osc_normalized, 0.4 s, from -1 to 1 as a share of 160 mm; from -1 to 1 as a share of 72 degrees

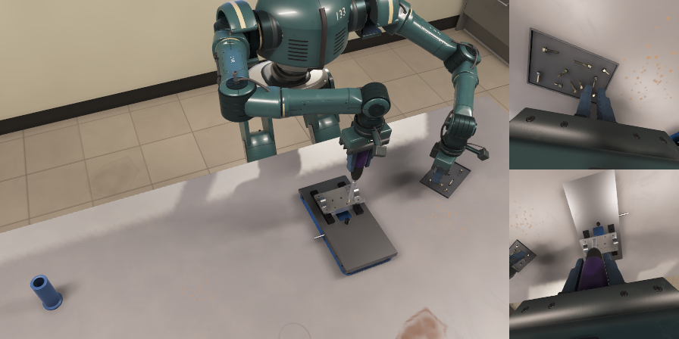R 478 -43 227, 0 0 -100, 1 -100 0, 35. L 466 269 33, 0 -1 -100, 56 -83 0, 11. Base. Camera 1119 -560 1091, -62 23 -75, 35 94 0

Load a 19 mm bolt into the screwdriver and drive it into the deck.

[-0.020, -0.008, -0.042, 0.000, 0.000, 0.000, 1.00, 0.000, 0.000, 0.000, 0.000, 0.000, 0.000, 0.80, 0.000, 0.000, 0.000]
